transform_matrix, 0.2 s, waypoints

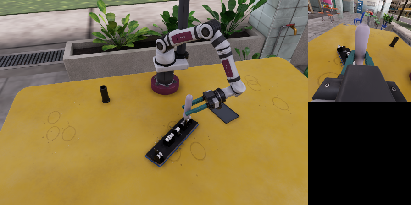R 380 13 158, 8 -95 -29, -100 -9 4, 29. Camera 1053 -237 860, -73 11 -68, 18 98 -2
matrix: 0.061 -0.995 0.077 0.380 -0.287 -0.091 -0.954 0.013 0.956 0.036 -0.291 0.158; gripper: 0.029

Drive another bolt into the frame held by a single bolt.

matrix: 0.061 -0.995 0.076 0.380 -0.290 -0.091 -0.953 0.012 0.955 0.036 -0.294 0.155; gripper: 0.000
